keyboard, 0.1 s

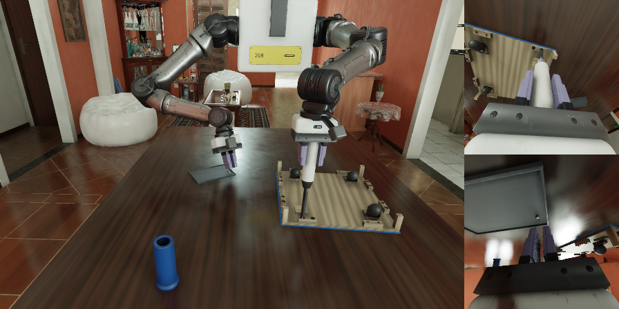R -1 425 915, 22 90 -38, 87 -1 49, 9. L 190 272 624, -1 100 -3, -100 -1 1, 30. Base. Camera 466, 0 39 92, 100 -1 0

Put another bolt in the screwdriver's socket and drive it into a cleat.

L> f1 x29
